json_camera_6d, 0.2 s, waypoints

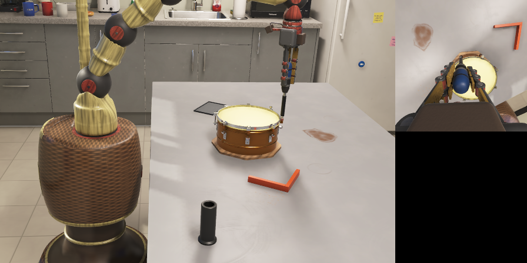R 312 -185 1574, -2 92 39, -50 32 -80, 30. Base. Camera 694, 3 -92 -39
{"arm": {"position": [0.312, -0.185, 1.574], "rotation": [0.864, 0.215, -0.455, -0.503, 0.325, -0.801], "gripper": 0.030}, "base": [0.000, 0.000, 0.000]}

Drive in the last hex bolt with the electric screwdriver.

{"arm": {"position": [0.312, -0.190, 1.574], "rotation": [0.867, 0.209, -0.453, -0.498, 0.321, -0.805], "gripper": 0.000}, "base": [0.000, -0.001, 0.000]}
